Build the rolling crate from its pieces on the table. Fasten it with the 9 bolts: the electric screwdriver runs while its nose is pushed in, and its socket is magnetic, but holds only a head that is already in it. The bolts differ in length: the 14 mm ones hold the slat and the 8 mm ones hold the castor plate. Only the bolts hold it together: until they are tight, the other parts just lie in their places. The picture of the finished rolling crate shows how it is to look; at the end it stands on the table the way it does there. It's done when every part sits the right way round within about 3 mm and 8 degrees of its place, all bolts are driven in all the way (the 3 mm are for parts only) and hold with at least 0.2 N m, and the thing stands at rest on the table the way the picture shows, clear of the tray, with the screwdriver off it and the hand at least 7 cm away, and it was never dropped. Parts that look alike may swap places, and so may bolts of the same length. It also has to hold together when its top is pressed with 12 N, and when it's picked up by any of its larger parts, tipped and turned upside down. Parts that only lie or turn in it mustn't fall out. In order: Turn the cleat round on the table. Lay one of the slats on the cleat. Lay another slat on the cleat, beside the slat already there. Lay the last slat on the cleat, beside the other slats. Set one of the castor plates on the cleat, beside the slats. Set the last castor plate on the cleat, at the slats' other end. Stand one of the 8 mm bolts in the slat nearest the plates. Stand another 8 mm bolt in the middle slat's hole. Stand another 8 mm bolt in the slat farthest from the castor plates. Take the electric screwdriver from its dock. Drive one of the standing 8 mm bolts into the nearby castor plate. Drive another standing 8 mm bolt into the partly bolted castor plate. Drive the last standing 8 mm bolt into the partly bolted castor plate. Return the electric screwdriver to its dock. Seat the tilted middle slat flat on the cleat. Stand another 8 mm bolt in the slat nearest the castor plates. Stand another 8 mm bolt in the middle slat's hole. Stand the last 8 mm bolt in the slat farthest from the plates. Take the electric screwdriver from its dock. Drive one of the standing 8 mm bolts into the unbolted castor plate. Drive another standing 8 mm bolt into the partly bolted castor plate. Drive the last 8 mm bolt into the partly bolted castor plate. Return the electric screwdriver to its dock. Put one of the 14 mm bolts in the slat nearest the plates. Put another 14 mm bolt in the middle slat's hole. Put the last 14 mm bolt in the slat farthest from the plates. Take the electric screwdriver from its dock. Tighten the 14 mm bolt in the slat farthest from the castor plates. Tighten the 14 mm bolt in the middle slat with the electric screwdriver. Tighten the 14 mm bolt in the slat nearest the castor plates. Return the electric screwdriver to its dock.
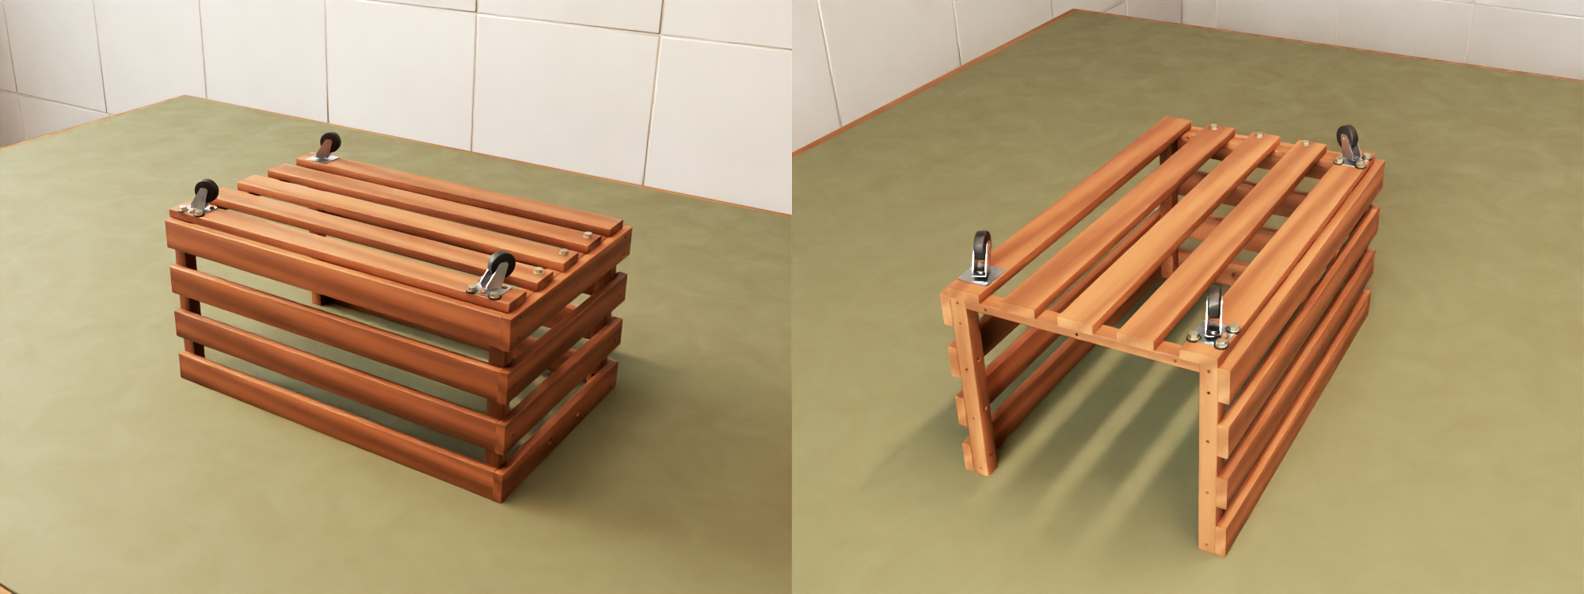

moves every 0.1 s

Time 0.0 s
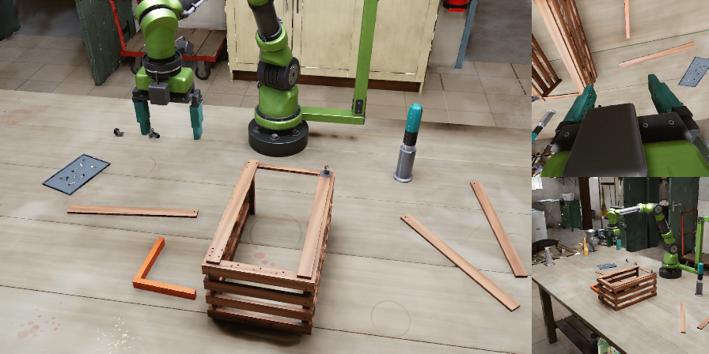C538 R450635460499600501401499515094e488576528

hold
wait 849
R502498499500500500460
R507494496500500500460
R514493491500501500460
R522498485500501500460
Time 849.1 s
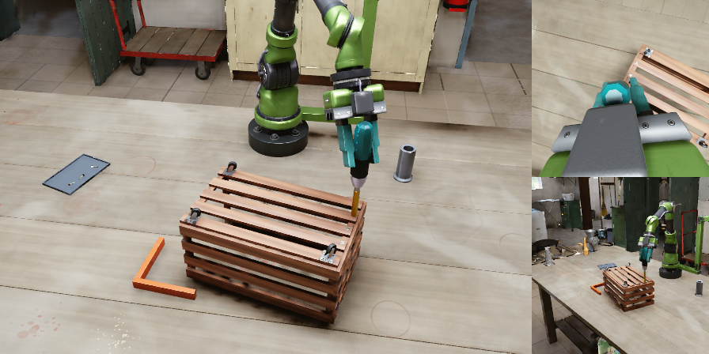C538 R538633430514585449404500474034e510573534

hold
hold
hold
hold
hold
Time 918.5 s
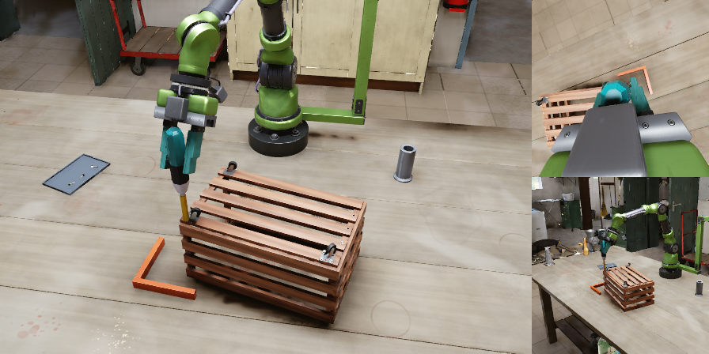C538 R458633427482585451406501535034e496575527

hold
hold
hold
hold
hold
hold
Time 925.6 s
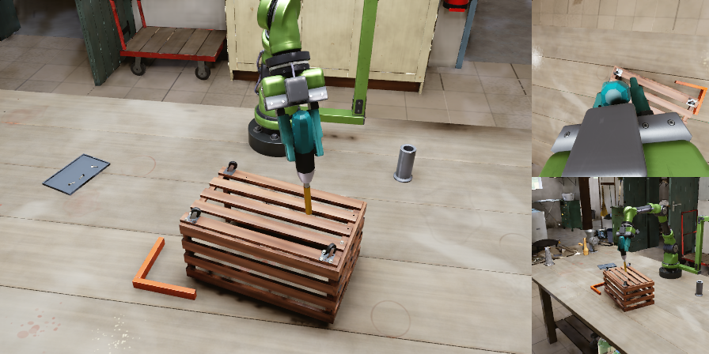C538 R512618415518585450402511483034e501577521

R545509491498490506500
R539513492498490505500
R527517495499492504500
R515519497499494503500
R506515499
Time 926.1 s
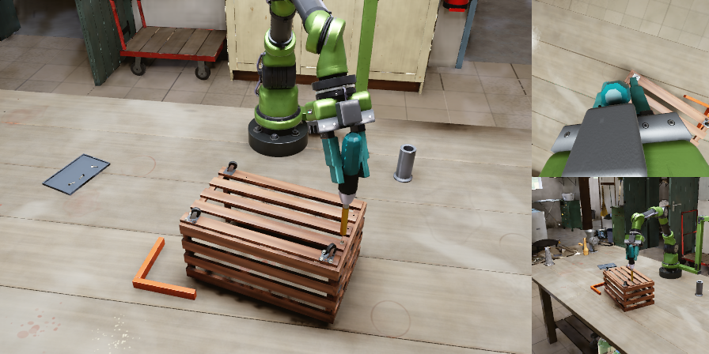C538 R531627411519585451406501466034e506579517

R501510500
R499505501500500500500
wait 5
R500499500
hold
hold
hold
hold
R500499500
hold
hold
hold
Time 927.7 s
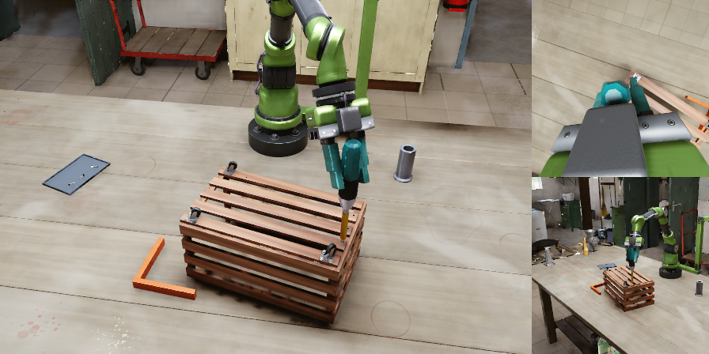C538 R531629412519585451406501466034e506579516

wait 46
R499501500
R499503500
R499504500
R500503501
R500502501
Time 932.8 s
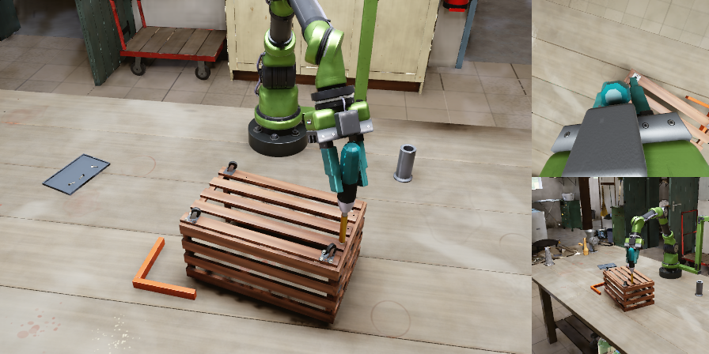C538 R530631412519585451406501466034e506579517

R501501500
R501502500
R500503500
R500503500
R500503501
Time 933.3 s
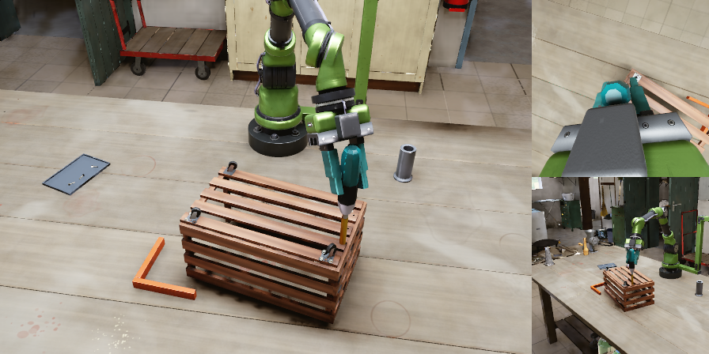C538 R531632412519585450406501466034e506579516

R500504501
hold
R500504500
hold
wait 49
R500502500
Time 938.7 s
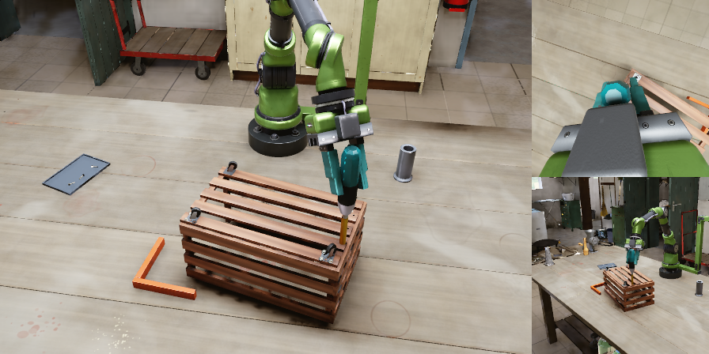C538 R531633412519585450406501466034e506579517

R500499500
R500498500
R500496500
R500492500
R500491500
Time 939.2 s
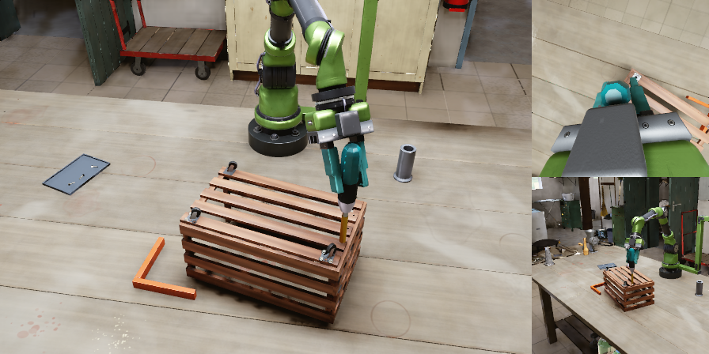C538 R531631412519585451406501466034e506579517

R500490500
R500490500
R500493500
hold
hold
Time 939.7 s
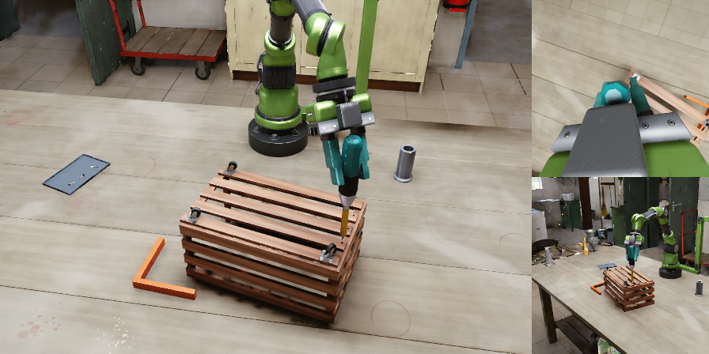C538 R531627412519585451406501466034e506579517

hold
hold
hold
hold
hold
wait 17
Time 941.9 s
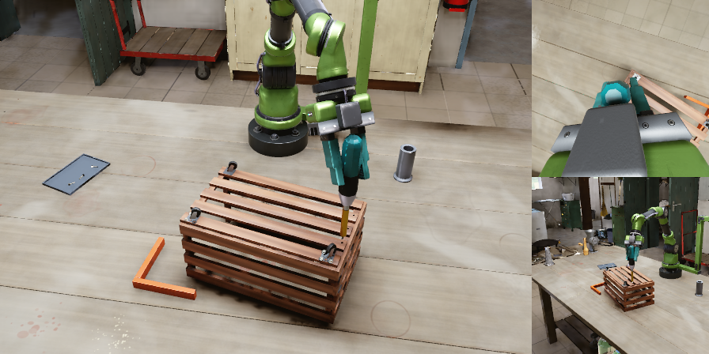C538 R531627412519585451406501466034e506579517

hold
hold
hold
hold
hold
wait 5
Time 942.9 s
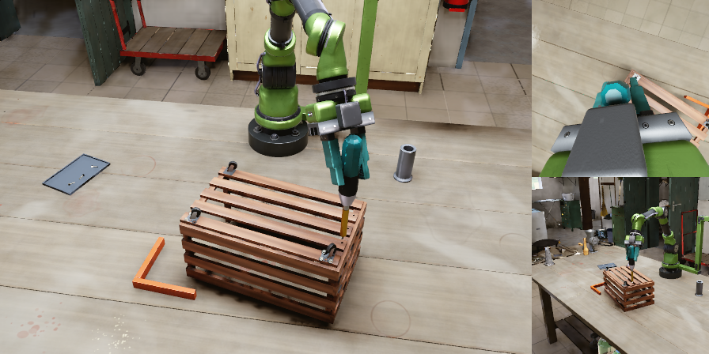C538 R531627412519585451406501466034e506579517

hold
hold
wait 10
R499496500
R497489500500501501500
R492483501501504501500
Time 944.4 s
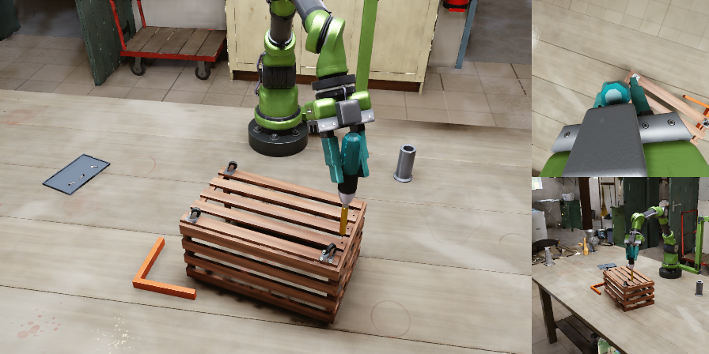C538 R530625412518585450406500466034e506579517

R485478504502508500500
R474477506502511500500
R461477508502514500500
R453481510502516500500
R449487511502517500500
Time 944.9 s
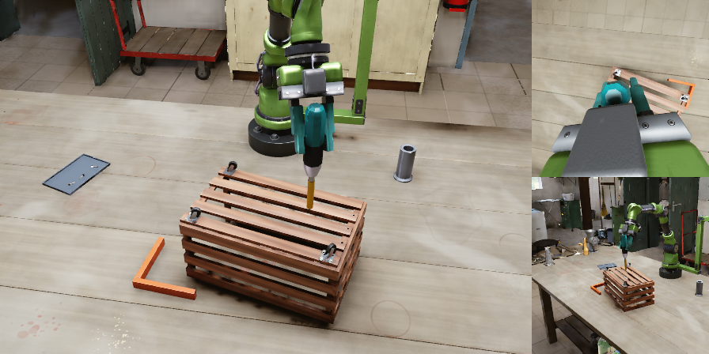C538 R513614415506587451401501489034e504578520

R449492511501517500500
R447494510500516501500
R447496510500516501500
R448500509500517500500
R449505509499517501500
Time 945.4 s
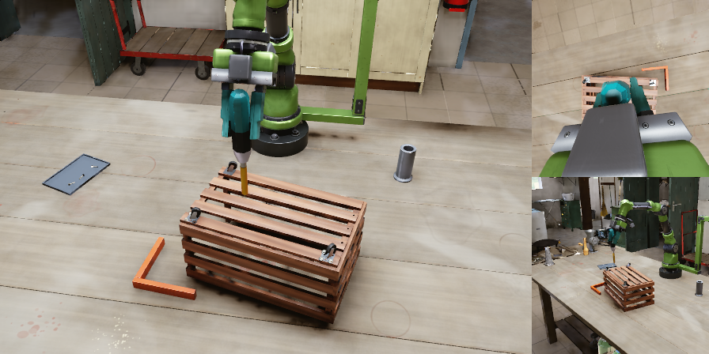C538 R483612420490587452402501521034e500576523

R451509510498517501500
R457515509498516501500
R465522507498514501500
R477526505498511500500
R490525504
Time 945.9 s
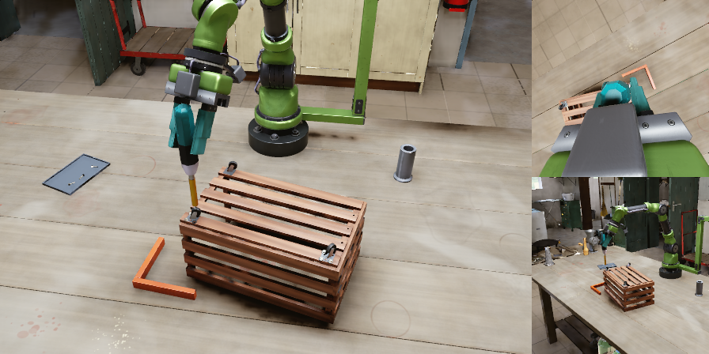C538 R462622424476585453412501547034e498575525

R498520503
R500513502
R500507501
hold
hold
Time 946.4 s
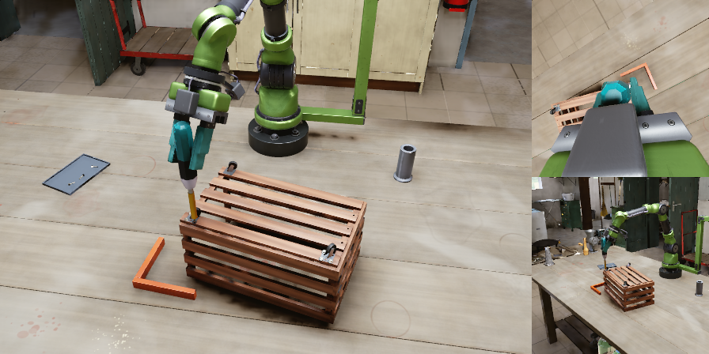C538 R462629425476585454412501548034e498575526

hold
hold
hold
hold
hold
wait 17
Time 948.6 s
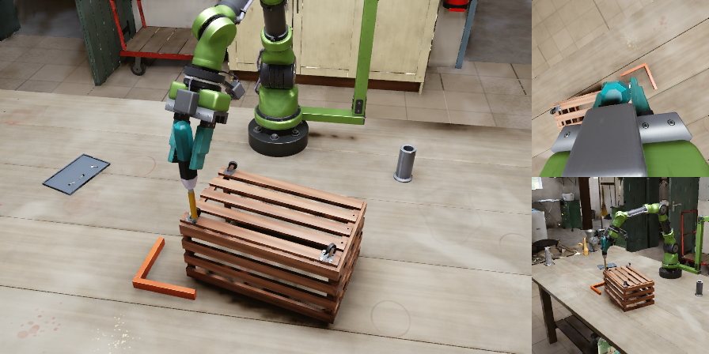C538 R462629425476585454412501548034e498575526

hold
hold
hold
hold
hold
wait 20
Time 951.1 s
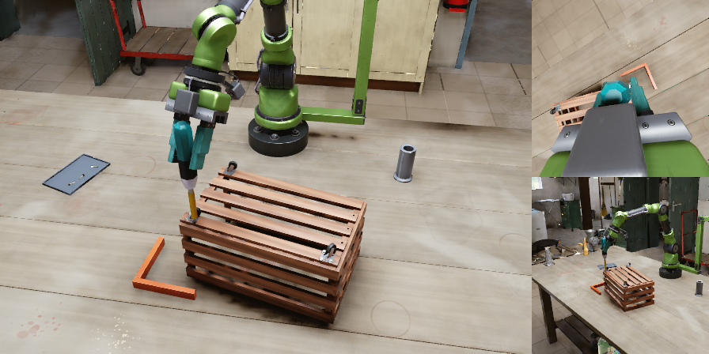C538 R462629425476585454412501548034e498575526

hold
hold
hold
hold
hold
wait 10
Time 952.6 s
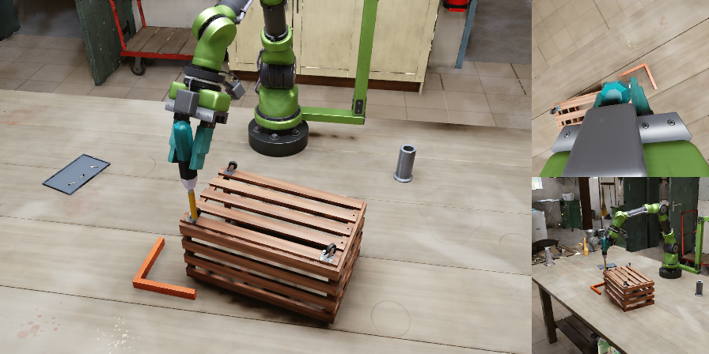C538 R462629425476585454412501548034e498575526

R499500502
R499501503
R499501502
R500501500
R500501500
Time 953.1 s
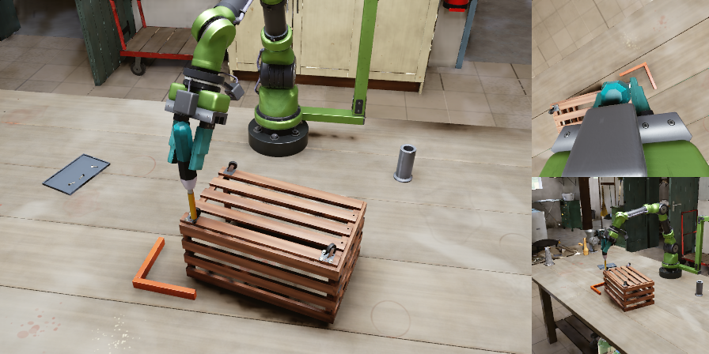C538 R461630426476585454412501548034e498575526

R500501500
R500501500
R500501500
R500501500
R500501500
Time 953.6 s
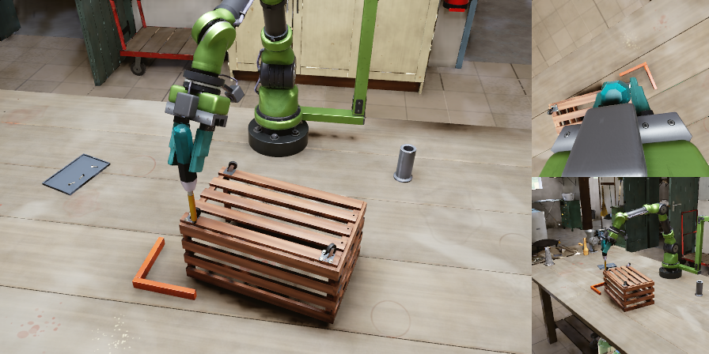C538 R461631426476585454412501548034e498575526

hold
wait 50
R500501500
R500502500
R500503500
R500503500
